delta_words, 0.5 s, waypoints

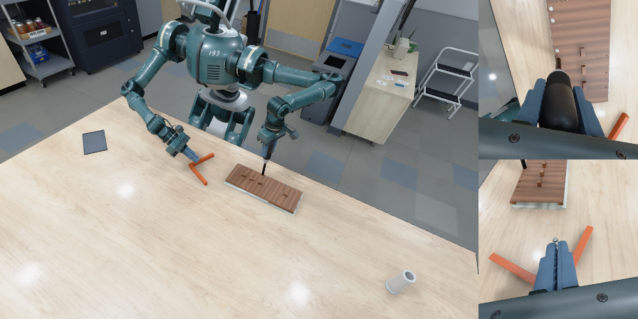R -114 779 750, 78 56 -29, -26 -13 -96, 2. L 175 690 729, 0 100 -1, -75 0 -66, 33. Base. Camera 1612, 6 71 70, 100 -9 0

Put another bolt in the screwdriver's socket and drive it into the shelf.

R right 79 down 7 near 22 tipaway 4 cw 3 tipright 12 close 1 L down 5 tipaway 0 close 33 B500500500
